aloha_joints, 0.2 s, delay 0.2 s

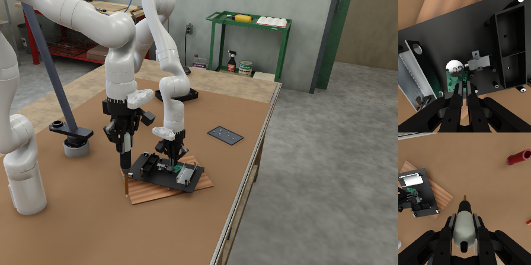R joints -2 6 -12 100 1 74 -18, 400 -275 311, 0 0 -100, -14 -99 0, 31. L joints 33 41 -9 100 10 40 56, 423 29 57, 0 0 -100, -97 24 0, 5. Camera 830 -972 829, -25 82 -51, 94 33 6
[0.584, 0.710, -0.165, 1.745, 0.171, 0.702, 0.969, 0.06, -0.034, 0.105, -0.213, 1.741, 0.025, 1.295, -0.321, 0.36]

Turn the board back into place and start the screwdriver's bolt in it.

[0.575, 0.703, -0.167, 1.745, 0.170, 0.708, 0.976, 0.00, -0.034, 0.105, -0.213, 1.739, 0.024, 1.298, -0.321, 0.24]
